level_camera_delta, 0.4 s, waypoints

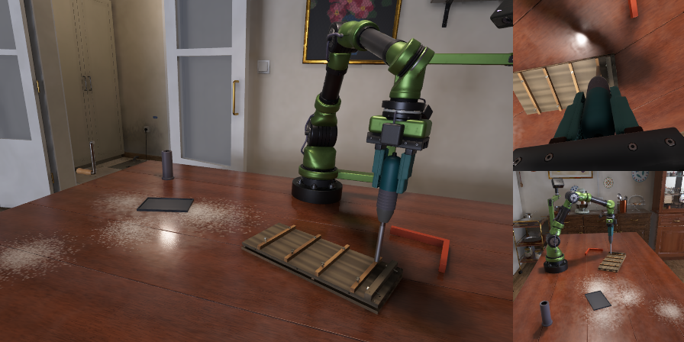R 258 176 560, -2 100 -1, 76 1 -65, 34. Camera 371, 1 27 96, 100 -3 0

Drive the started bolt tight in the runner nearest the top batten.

R500506500500500500490
